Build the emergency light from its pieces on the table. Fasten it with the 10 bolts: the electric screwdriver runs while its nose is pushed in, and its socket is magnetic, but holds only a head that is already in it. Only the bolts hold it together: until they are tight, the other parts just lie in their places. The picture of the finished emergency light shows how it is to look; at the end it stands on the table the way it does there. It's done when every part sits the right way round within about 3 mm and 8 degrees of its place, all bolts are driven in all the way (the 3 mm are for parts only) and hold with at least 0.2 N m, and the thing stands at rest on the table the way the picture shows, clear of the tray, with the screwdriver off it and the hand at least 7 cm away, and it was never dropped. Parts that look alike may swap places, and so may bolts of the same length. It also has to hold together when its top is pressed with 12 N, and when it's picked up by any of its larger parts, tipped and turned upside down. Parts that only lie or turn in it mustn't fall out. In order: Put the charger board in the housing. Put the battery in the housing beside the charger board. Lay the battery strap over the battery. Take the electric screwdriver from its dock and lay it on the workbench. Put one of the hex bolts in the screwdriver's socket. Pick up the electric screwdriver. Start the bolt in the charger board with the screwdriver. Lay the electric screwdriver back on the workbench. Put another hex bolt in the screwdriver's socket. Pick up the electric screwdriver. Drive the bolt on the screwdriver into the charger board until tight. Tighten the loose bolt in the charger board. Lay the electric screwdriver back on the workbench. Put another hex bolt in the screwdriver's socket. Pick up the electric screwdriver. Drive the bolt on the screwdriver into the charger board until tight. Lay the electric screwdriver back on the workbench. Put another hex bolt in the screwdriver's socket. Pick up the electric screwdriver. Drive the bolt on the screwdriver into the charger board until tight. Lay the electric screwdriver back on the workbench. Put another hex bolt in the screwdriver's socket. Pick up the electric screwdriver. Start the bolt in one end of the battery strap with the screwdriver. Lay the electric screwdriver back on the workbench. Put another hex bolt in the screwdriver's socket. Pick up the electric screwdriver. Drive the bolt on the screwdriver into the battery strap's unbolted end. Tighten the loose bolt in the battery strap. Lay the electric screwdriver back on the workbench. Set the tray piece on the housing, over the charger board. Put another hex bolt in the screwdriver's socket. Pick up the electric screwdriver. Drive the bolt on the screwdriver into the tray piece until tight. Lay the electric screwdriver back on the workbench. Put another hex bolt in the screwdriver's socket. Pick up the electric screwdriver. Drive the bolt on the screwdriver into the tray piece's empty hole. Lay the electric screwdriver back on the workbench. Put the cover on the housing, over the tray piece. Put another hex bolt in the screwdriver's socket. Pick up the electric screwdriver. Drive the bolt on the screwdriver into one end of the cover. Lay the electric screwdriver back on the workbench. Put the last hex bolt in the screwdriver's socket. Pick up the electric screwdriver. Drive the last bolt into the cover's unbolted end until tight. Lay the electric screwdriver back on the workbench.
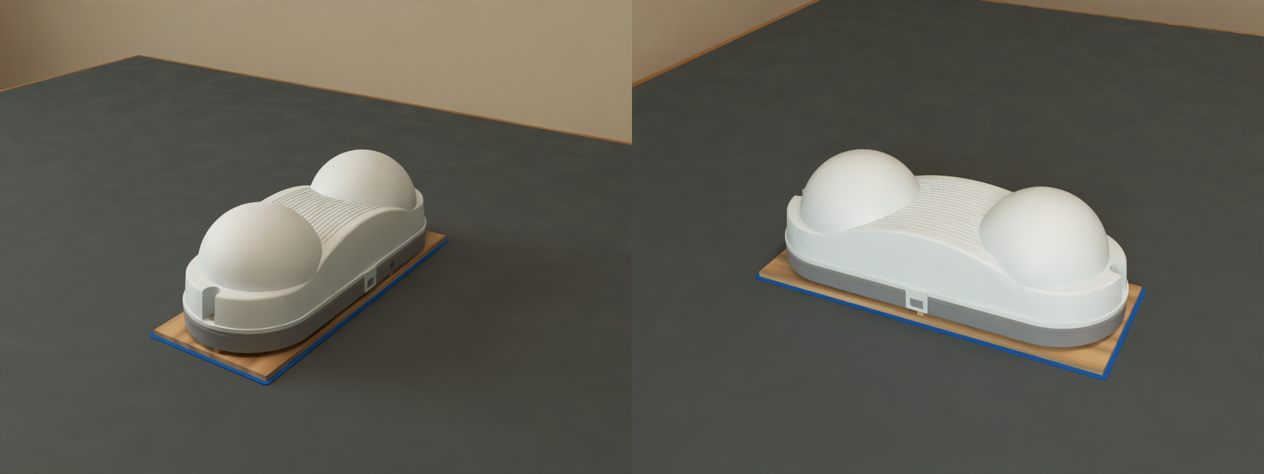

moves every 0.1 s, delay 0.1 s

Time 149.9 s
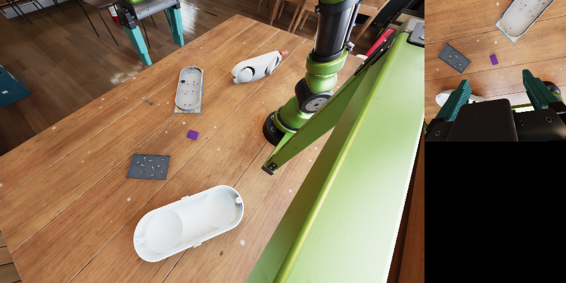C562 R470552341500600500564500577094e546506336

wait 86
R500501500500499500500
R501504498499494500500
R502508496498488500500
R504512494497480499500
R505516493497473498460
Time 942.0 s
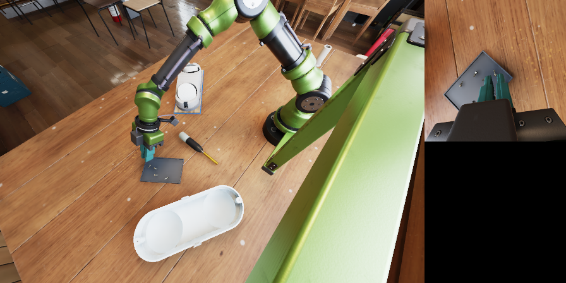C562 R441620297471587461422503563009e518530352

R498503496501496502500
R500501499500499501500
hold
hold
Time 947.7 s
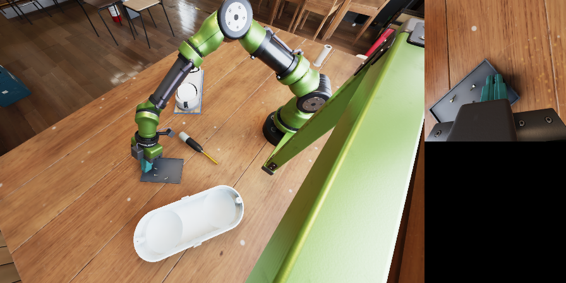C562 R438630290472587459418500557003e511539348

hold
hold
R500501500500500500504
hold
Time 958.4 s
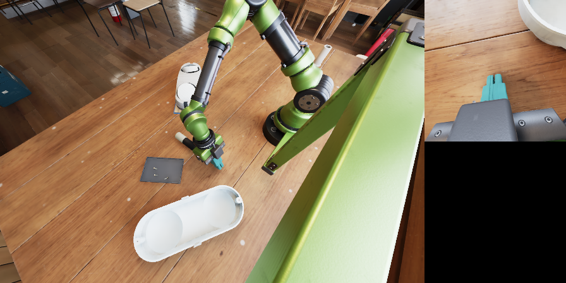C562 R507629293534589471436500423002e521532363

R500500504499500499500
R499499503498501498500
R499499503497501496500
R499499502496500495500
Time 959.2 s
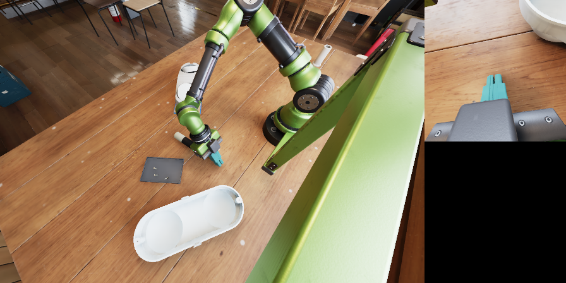C562 R507628295543582463435500424002e520538370

R500499500499500498500
R501499499
R502499498499500499500
R502499497
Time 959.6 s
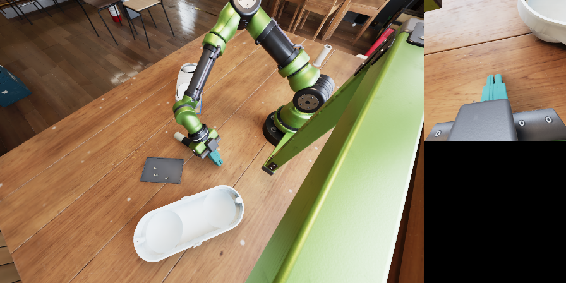C562 R506627295546579461435500424002e519540370

hold
hold
hold
hold
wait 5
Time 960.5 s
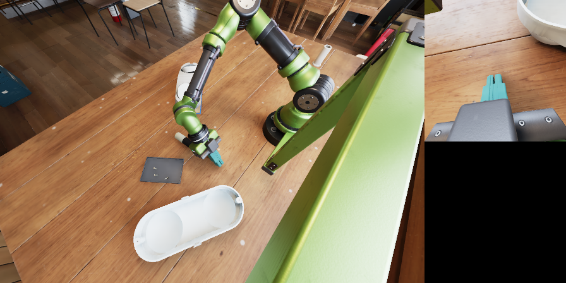C562 R507627295547579460435500424002e519540370

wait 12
R500499500500500500518
hold
R500500500
hold
hold
hold
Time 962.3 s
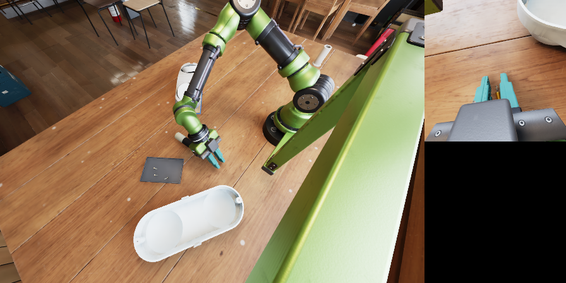C562 R507627295547579460435500424020e519540370

hold
hold
hold
hold
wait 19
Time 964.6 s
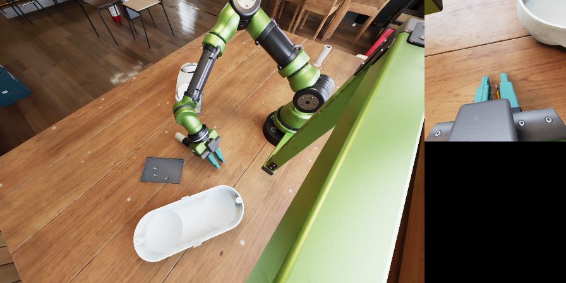C562 R507627295547579460435500424020e519540370

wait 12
R499497501
R497494503
R494490506
R491485508501501499500
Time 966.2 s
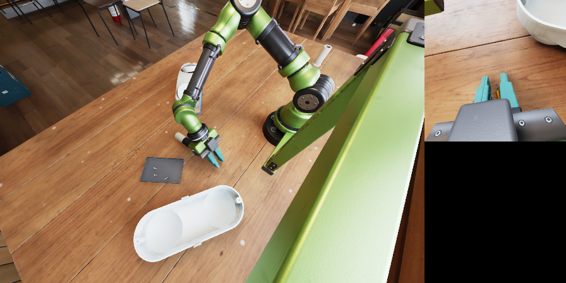C562 R506625295547579460435500424020e520540371

R490482510504505497500
R490482510508508494500
R490484509512512491500
R490485509515516488530
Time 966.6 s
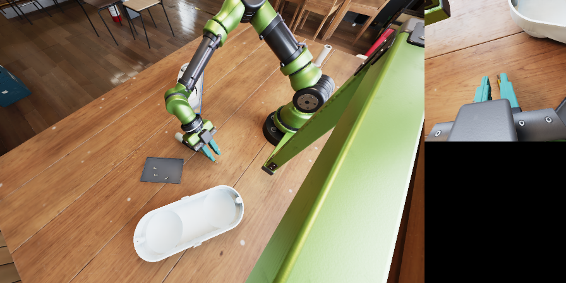C562 R502618299548579462431508429020e522535370

R490487509518519486500
R490490508519520485500
R490492508519520485500
R490494508519520485500
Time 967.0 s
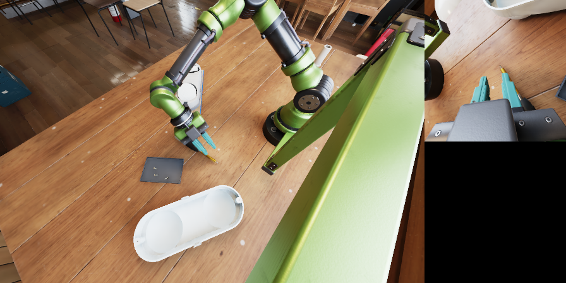C562 R497612303555577468419539456032e521531363

R490495508519520485500
R490496508520521485500
R491496508520521485500
R491497508519520485500
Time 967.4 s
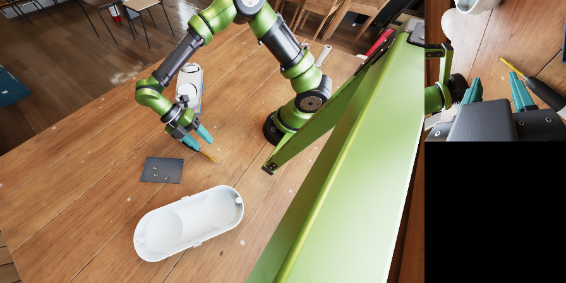C562 R493610307563572472424565498050e517532356

R490499508519520485500
R489500507519520485500
R489501507519520485500
R490502507519520485500
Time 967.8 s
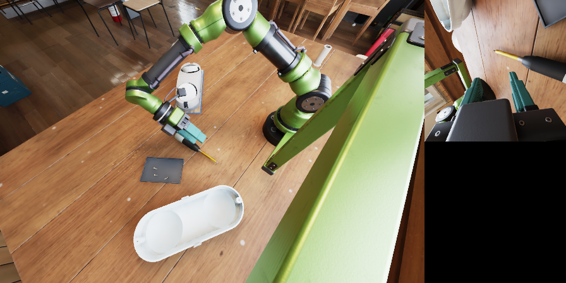C562 R488609310570565471447575540050e513537352

R490503507519520485500
R489504507520521485500
R489506506520521485500
R490507506519520485500
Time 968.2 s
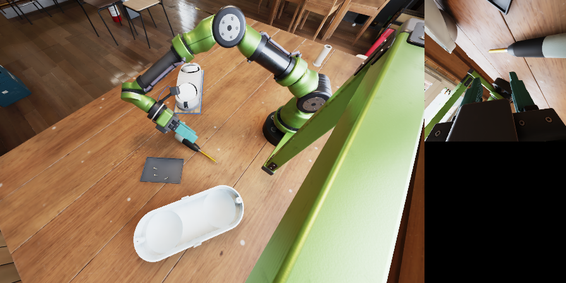C562 R483610313575557467483566573050e508543349

R490507506519520485500
R489509506519520486500
R488511506519520486500
R488512507519520486500
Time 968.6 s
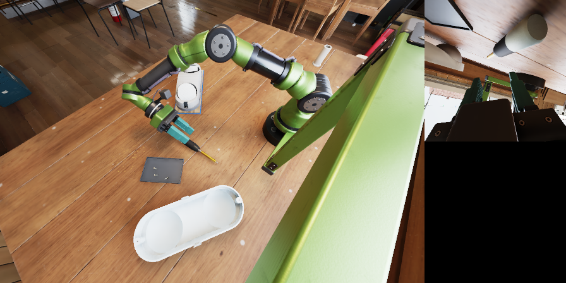C562 R479613316576550459521540589050e505550347

R489513506517519487500
R491513505515516488500
R493511504511512491500
R495508502507508495500
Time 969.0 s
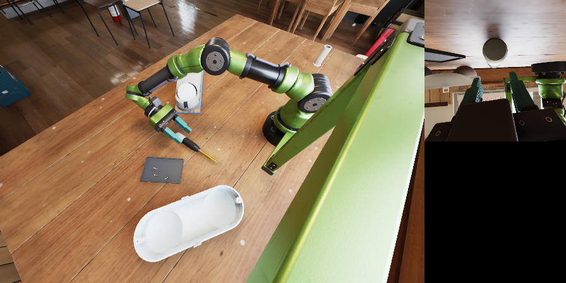C562 R474619319573547451552509585050e502558346

R498504501504504497500
hold
hold
hold
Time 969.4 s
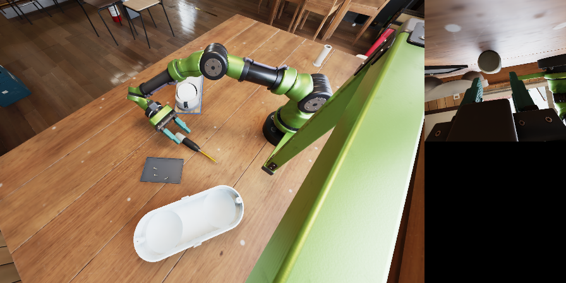C562 R473621320572547448558500581050e501561346

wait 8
R500501500
R503504498
R506507496
R509510494
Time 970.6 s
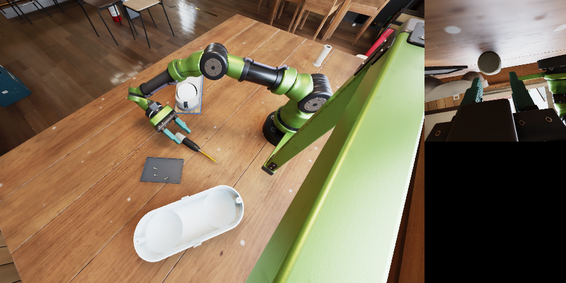C562 R473622319572547448558500581050e501561346

R512512492500501501500
R512512491
R510510492500500500500
R507507495
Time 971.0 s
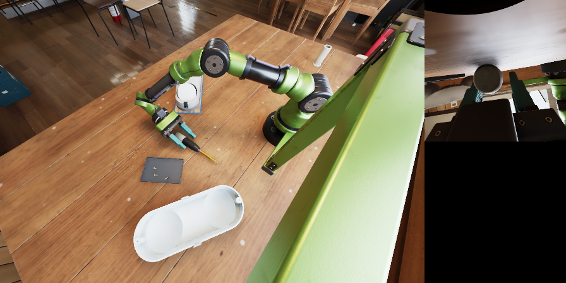C562 R478627316571547448559500581050e502557344

R505504497
hold
hold
R500500500500500500460
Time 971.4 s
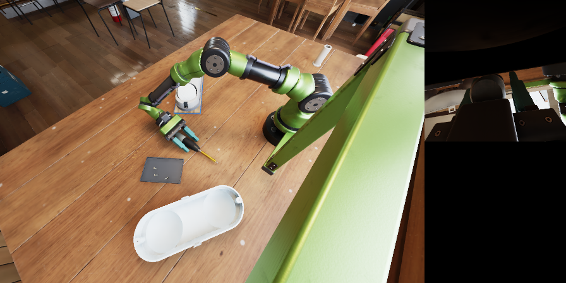C562 R480629314571547448559500581050e502556343

R500500500500500500460
R500500500500500500460
hold
R500500500500500500460
R500500500500500500466
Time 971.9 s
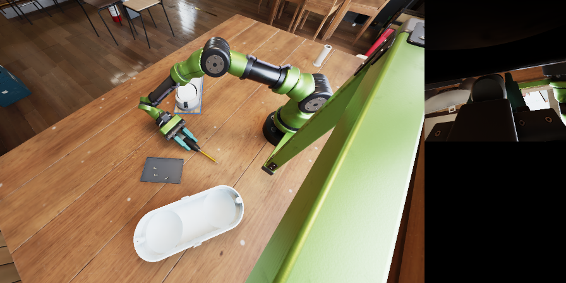C562 R480629314571547448559500581034e502556343

hold
hold
hold
hold
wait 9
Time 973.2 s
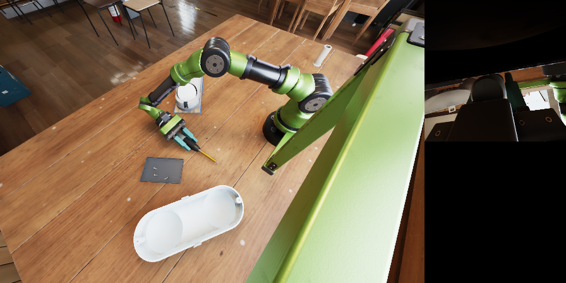C562 R480629314571547448559500581034e502556343

hold
hold
hold
hold
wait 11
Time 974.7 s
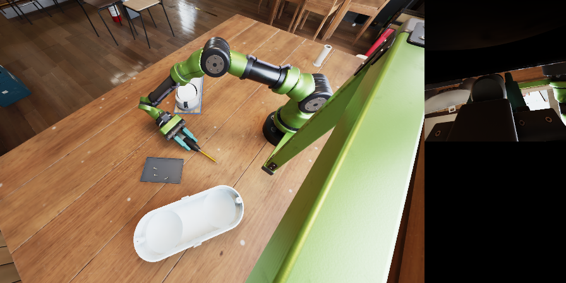C562 R480629314571547448559500581034e502556343

hold
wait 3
R500498500
R500494500
R499488500
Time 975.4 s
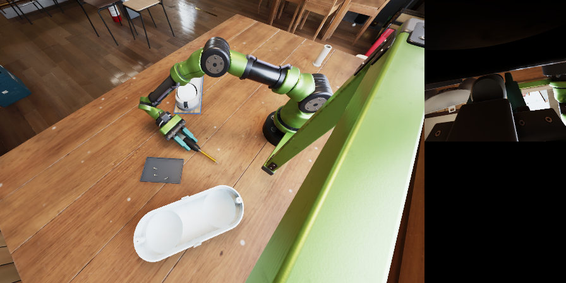C562 R480629314571547448559500581034e502556343

R499482501
R500476504501500501500
R500471509503501503500
R499468515506502504500
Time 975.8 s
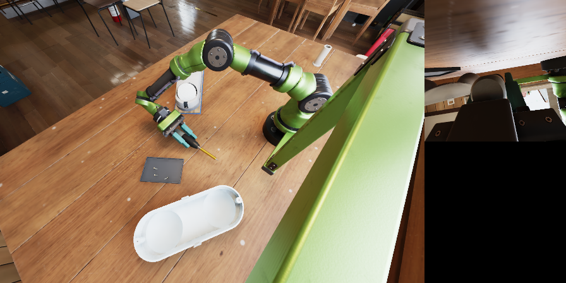C562 R480621315571548448559500581034e504551344

R499467521508503505500
R499466526510504507500
R498467530512505509500
R498468534513505510500
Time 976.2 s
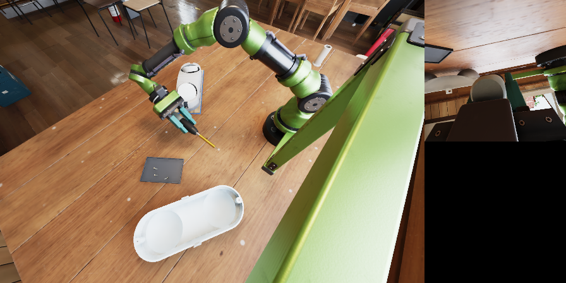C562 R480607324564560452563496578034e512536345

R498468537514505511500
R498468539515506511500
R498470542516506511500
R498473545516506512500
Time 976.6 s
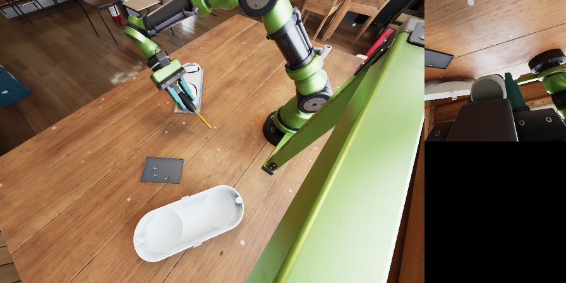C562 R479592340548579462571491570034e523522345

R498475546517506513500
R498477547517507513500
R496480548518507513500
R496483548518507513500
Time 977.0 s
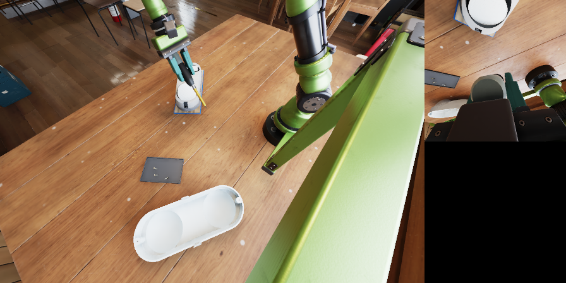C562 R478581361528594481579489560034e534514345

R497486548518507513500
R497490547518507514500
R497494546518506514500
R497497546518506513500
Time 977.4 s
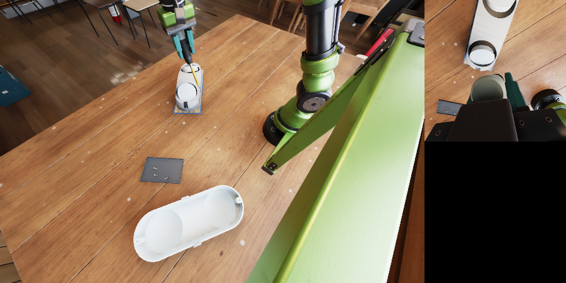C562 R476575382507600506588491548034e542509344

R497500545517506512500
R497503540514506511500
R498506532511505509500
R499507523509503506500
